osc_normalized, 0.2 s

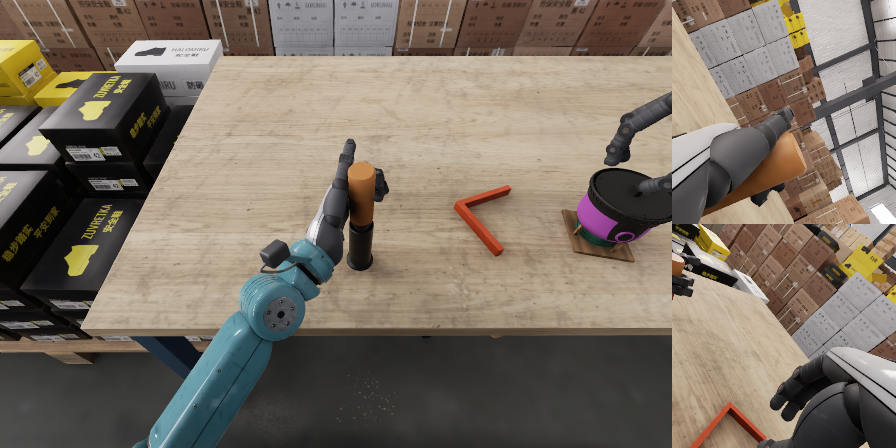R 478 -345 252, 19 9 -98, 89 41 21, 29, tips 15 25 124, 24 69 125, 6 69 125. L 504 -81 203, 16 -92 35, -99 -14 7, 0, tips 66 -95 79, 22 -53 95, 5 -50 89. Base. Head 0 50. Camera 187 0 500, 64 0 -77, 0 -100 0

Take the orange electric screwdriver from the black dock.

[0.000, 0.000, 0.000, 0.000, 0.000, 0.000, 0.39, 0.000, 0.000, 0.000, 0.000, 0.000, 0.000, 0.000, 0.000, 0.000, 0.016, -0.008, 0.006, 0.000, 0.000, 0.000, 1.00, 0.000, 0.000, 0.000, -0.004, 0.006, -0.002, 0.000, 0.006, -0.003, 0.000, 0.000, 0.000, 0.000, 0.000]
